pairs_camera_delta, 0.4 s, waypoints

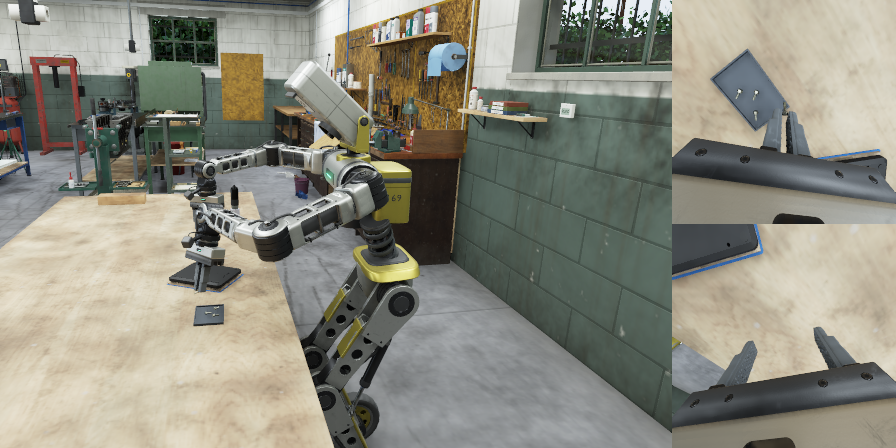R -456 11 1819, -2 96 29, -96 -10 27, 80. L -380 177 1423, -16 98 8, -80 -18 57, 8. Base. Camera 1395, 2 -96 -28

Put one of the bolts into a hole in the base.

R: position x=+0 y=-1 z=+0 | L: position x=-26 y=-17 z=+29 rotation rx=-11.8 ry=+39.2 rz=+12.3 grip=-8 | base forward=+0 left=+0 turn_left=+0.0
